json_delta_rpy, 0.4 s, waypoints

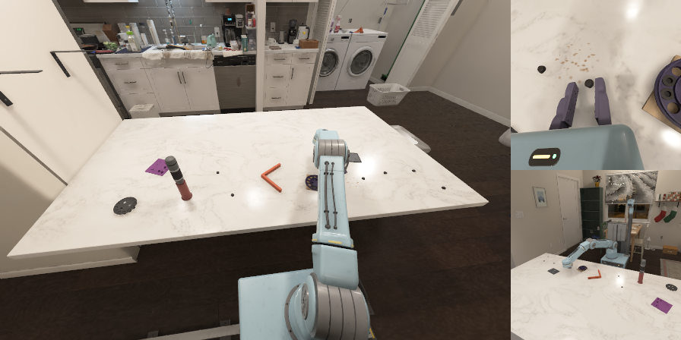R 556 -303 794, -77 -30 -56, -36 93 0, 27. Base. Camera 21 175 1396, 71 -8 -70, -12 -99 0

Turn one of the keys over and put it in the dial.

{"arm": {"position": {"x": -7.3, "y": -8.8, "z": -19.7}}}
